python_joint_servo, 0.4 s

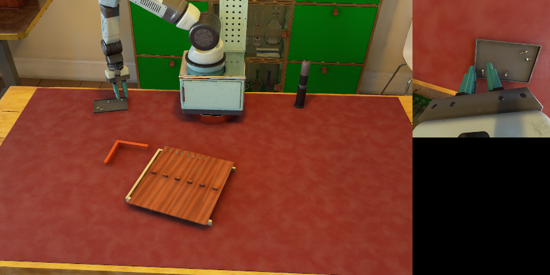R joints 93 54 -12 116 48 27 5, -53 -410 39, 18 10 -98, 48 -88 0, 26. Camera 1525 58 1129, -77 -4 -64, -5 100 -1
arm.servo_j([1.617, 0.945, -0.218, 2.027, 0.834, 0.469, 0.081])
arm.gripper.move(0.026)

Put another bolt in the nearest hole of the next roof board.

arm.servo_j([1.620, 0.952, -0.213, 2.024, 0.837, 0.463, 0.077])
arm.gripper.move(0.010)
